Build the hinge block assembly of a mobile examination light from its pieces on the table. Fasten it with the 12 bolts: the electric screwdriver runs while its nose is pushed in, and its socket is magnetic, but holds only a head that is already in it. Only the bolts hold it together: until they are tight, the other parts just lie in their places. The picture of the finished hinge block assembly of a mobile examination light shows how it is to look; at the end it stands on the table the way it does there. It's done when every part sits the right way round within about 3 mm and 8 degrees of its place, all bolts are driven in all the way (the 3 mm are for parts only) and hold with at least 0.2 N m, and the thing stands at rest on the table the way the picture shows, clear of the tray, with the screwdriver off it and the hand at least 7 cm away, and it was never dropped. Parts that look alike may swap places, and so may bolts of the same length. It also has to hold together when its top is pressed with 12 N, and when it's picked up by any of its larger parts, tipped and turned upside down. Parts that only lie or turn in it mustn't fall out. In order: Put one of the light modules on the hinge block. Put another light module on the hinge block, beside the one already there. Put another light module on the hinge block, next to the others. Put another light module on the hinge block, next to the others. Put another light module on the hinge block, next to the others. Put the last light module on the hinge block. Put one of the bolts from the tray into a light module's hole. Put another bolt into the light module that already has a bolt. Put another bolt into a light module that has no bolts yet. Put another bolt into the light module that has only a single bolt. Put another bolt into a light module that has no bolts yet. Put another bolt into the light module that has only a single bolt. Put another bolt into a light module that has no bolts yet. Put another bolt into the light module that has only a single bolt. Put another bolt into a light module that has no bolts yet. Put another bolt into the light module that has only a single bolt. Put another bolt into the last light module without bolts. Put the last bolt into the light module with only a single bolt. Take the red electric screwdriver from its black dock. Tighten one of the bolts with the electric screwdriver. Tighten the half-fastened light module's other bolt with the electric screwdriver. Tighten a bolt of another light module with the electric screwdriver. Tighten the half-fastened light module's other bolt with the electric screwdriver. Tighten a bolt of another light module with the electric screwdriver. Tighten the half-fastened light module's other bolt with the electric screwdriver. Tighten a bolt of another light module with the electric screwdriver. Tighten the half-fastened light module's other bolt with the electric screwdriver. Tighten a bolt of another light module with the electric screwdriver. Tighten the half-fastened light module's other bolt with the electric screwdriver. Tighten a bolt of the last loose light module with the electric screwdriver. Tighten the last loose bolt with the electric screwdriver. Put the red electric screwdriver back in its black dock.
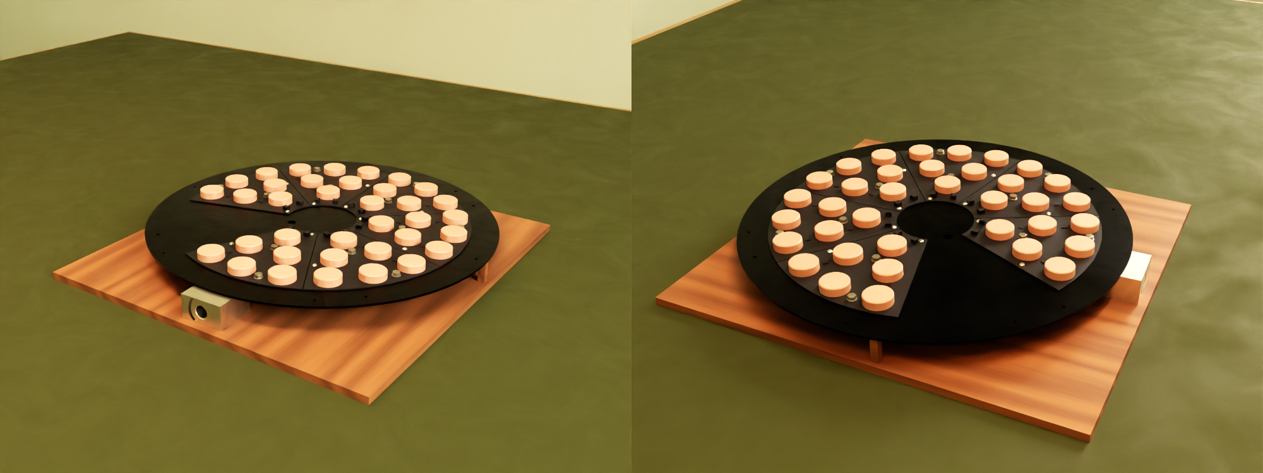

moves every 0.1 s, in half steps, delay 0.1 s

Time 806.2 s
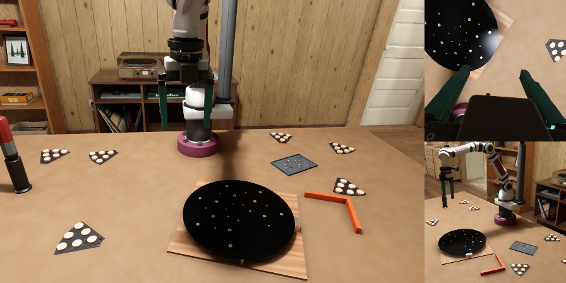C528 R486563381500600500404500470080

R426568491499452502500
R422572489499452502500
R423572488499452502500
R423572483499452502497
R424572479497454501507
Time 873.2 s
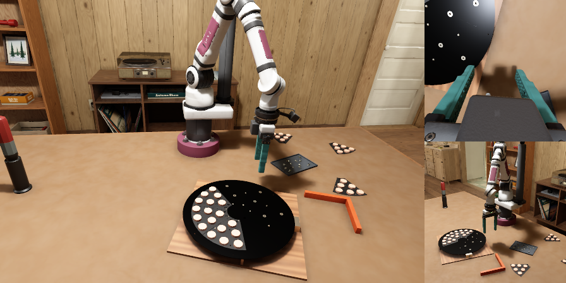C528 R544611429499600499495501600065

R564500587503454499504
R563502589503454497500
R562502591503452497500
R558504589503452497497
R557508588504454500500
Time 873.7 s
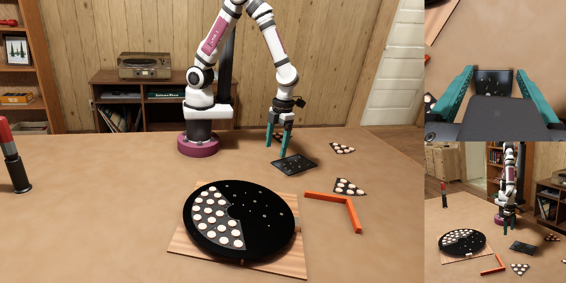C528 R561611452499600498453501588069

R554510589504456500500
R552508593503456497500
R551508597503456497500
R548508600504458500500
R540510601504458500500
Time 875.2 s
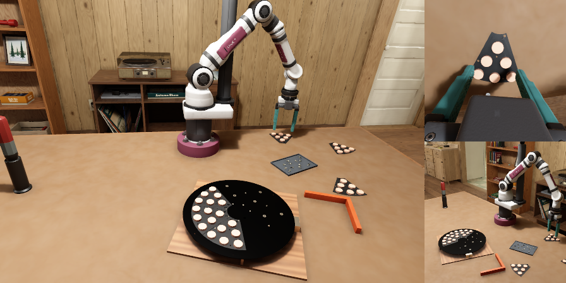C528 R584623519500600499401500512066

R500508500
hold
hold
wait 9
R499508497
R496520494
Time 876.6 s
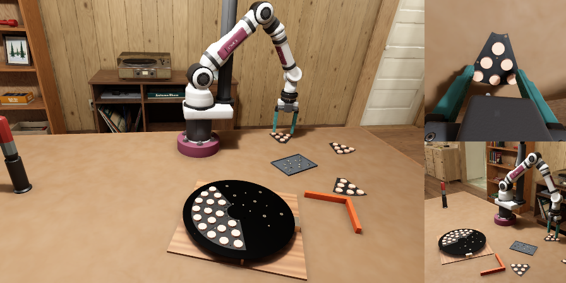C528 R584625519500600500401500512066

R495526496
R498524499
R500516500
R500508500
hold
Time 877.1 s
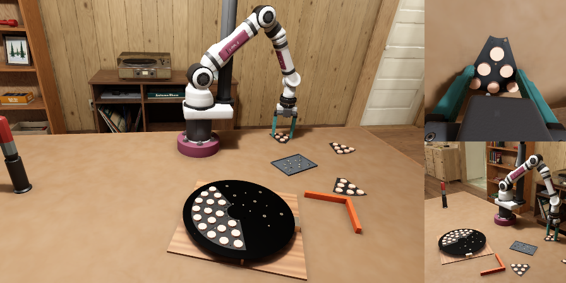C528 R583630518500600500401500512066

hold
R500500500500500500483
hold
hold
hold
hold
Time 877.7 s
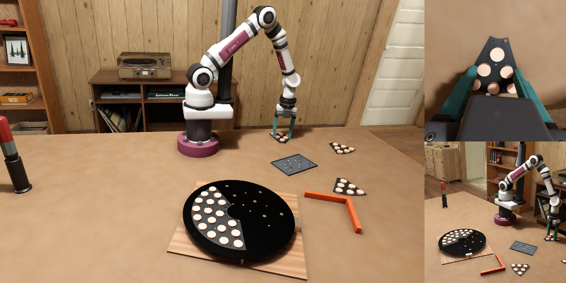C528 R583631518500600500401500512056

hold
R500500500500500500490
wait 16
R500496500
R500478500
R499458497
R497446481
R492444462
R487456432499498502500
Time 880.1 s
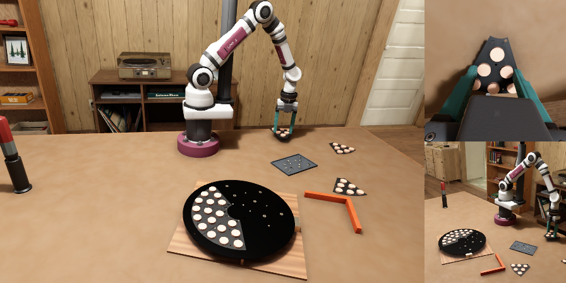C528 R583623517501600500401501512056

R482472406499496502500
R474484394499496502500
R469490392497496501500
R463492396495496502500
R457492400495496502500
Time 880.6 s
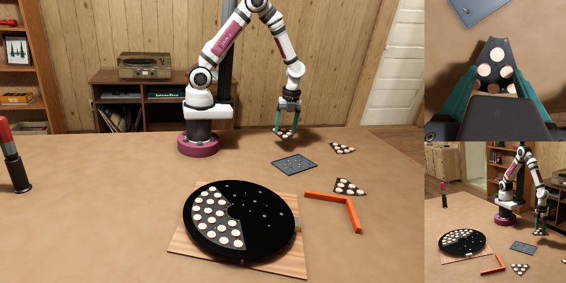C528 R577615493501600502400501509056

R454492401497496501500
R450492401497496501500
R448490401497494503500
R447490402497494503500
R446492404497496503500
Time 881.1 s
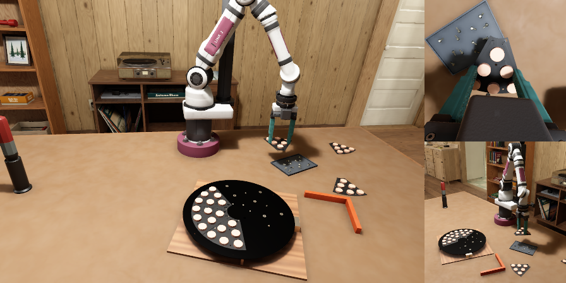C528 R565612466501600502400501504056

R444494405495496502500
R441498407497494503500
R439500406497494501500
R439504408497496503500
R436506409497496503500
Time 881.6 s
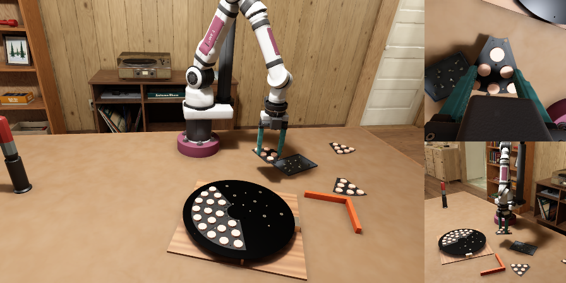C528 R550611441501600502400501499056

R433508412497494503500
R429508415497494503500
R423510419497496503500
R424510423497496503500
R435518438497496503500
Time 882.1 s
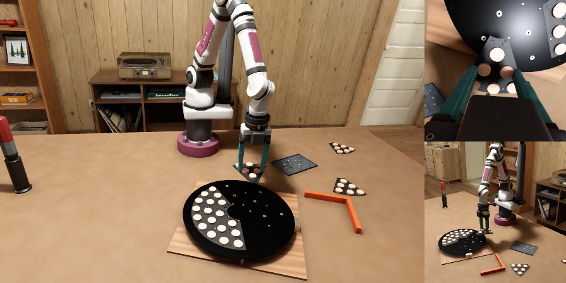C528 R532613418501600501400501495056

R450526453
R470530473
R489530489
R497520497
R500508500500498500500
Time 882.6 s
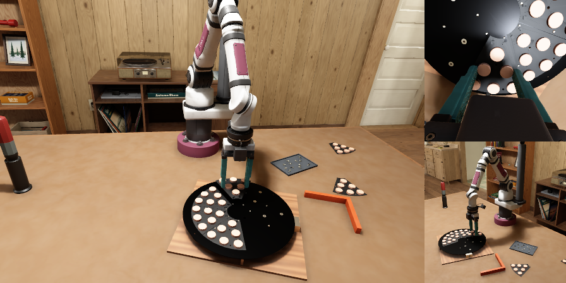C528 R521619407500600500400500493056

R500502500
hold
hold
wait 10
R500504500
R500514500500502500500
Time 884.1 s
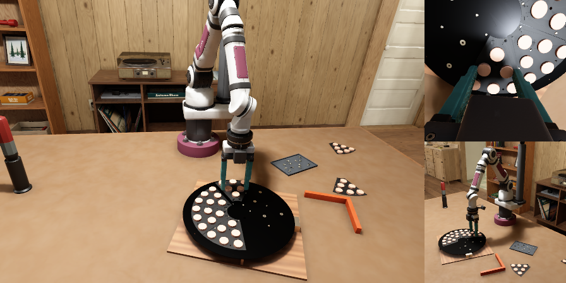C528 R521620407500600500400500492056

R500516500
R501512498
R500508500
hold
R500502500
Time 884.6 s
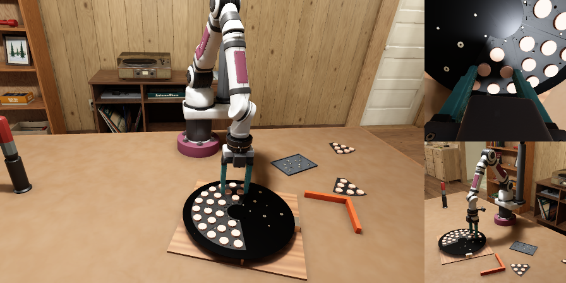C528 R521624407500600500400500493056

hold
hold
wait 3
R500500500500500500515
R500500500500500500505
hold
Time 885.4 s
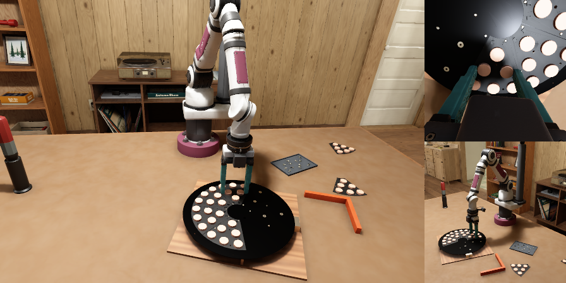C528 R521624407500600500400500493065

hold
hold
hold
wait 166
R500500500500500500488
hold
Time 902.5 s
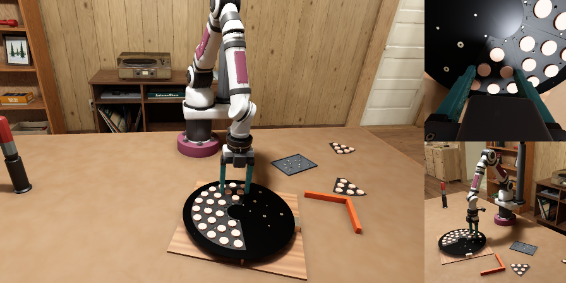C528 R521624407500600500400500493061

hold
hold
hold
R500500500500500500490
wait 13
R499500502
hold
hold
hold
hold
hold
hold
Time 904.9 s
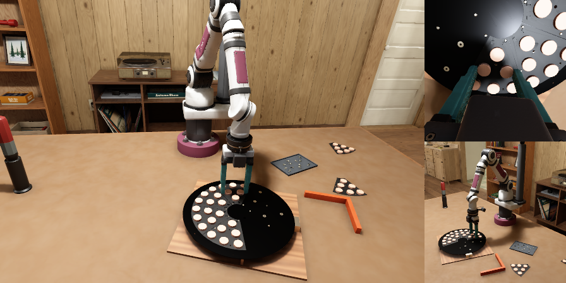C528 R521624407500600499400500493056

hold
R500500500500500500514
R500500500500500500505
hold
hold
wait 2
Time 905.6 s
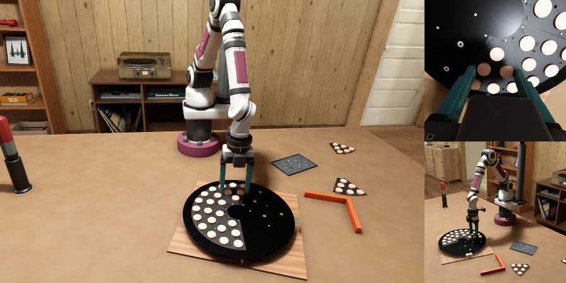C528 R521624407500600499400500493061

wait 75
R500498500
R500482500
R503462503502500501504
R522452515504504502500
R543454531504510500500
R567470547506516500500
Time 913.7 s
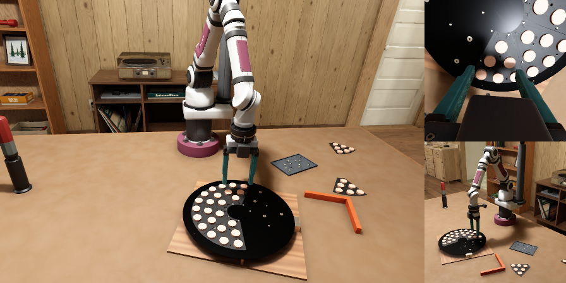C528 R524615409500600501400500495065

R582486558509520499500
R587492562510520498500
R589492563510520498500
R589494563510520498505
R589496563510520496500
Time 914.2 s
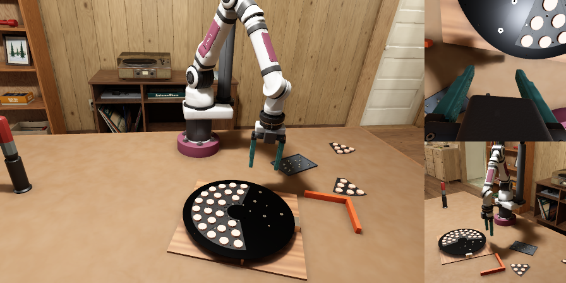C528 R546611425500600507401499513065

R592500560509520495500
R596502555509518495500
R596502550509516495500
R597502549509516495500
R597504549506516496500
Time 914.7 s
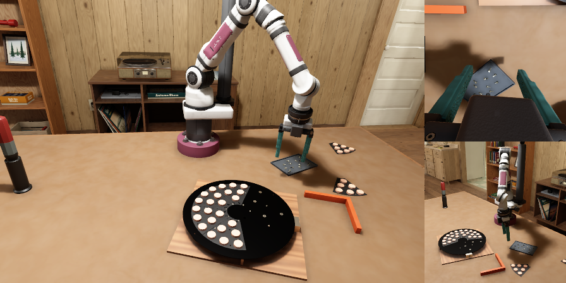C528 R571611440503599513405499530070

R594506550506516496500
R594506554507514494503
R595506559507512494500
R594508560507512494500
R594508560505512493496
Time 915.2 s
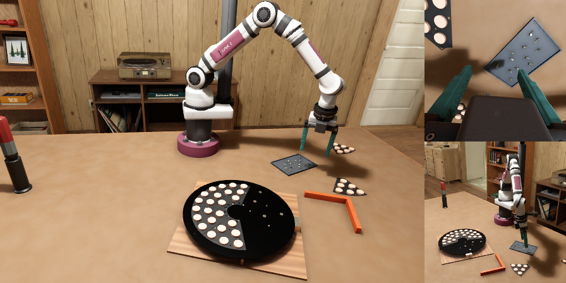C528 R596613455507598517409499542073

R590506559504512495500
R588506560504512495500
R586508564505512493505
R584508569505512493500
R581510572504510495500
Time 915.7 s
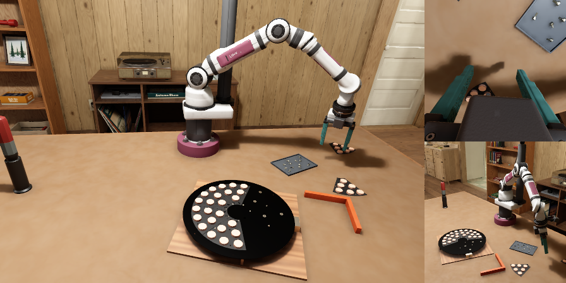C528 R620614471511597520414500551068

R575512574504510495500
R572512577504510495500
R568510576504510495500
R555518560
R539530542502504494500
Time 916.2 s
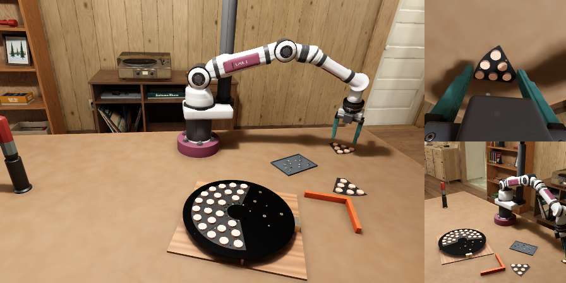C528 R639617491515597521419499559068

R521536522
R509534510502502496500
R501522503
hold
hold
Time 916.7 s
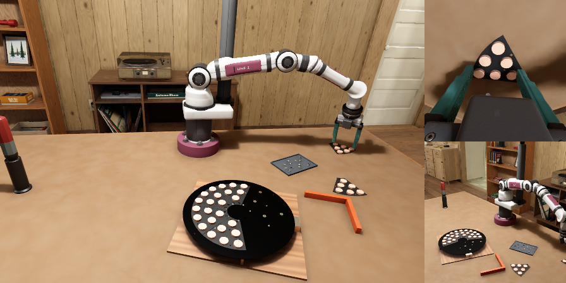C528 R642624495517596522420500560068

R503500499
hold
hold
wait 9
R498506499
R497518501
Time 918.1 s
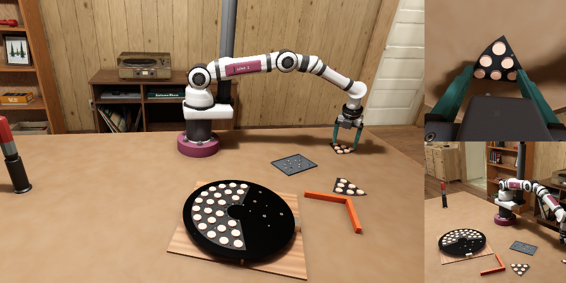C528 R643624495517596522420500560068

R497526501
R498526499
R500518500
R500508500
hold
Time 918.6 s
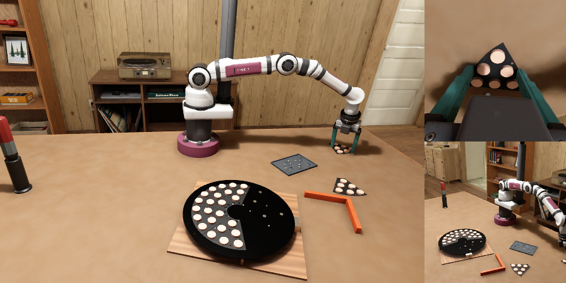C528 R642630495517596522420500560068

hold
R500500500500500500483
hold
hold
hold
hold
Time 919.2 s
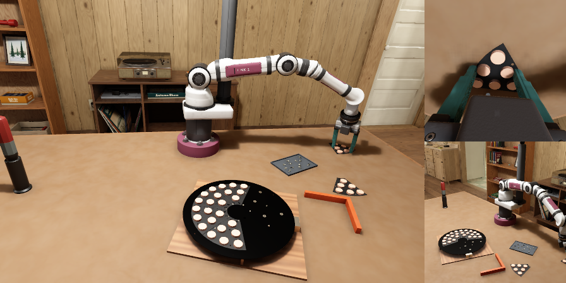C528 R642630495517596522420500560058

hold
R500500500500500500490
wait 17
R500486500
R500466500
R494450493500496500500
R484442481499492502500
R468452457499484502500
R449472434501476503500
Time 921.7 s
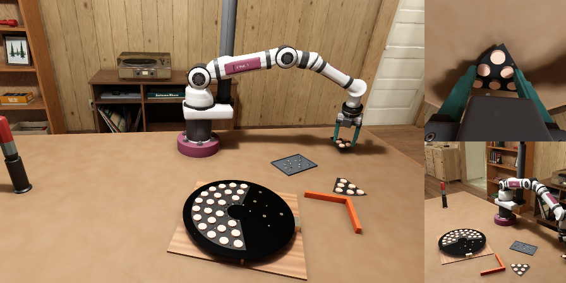C528 R641620493517596522419501558058

R438484420501470503500
R434490419499468502500
R431492420499466502500
R428490418499464502500
R425488419499464502500
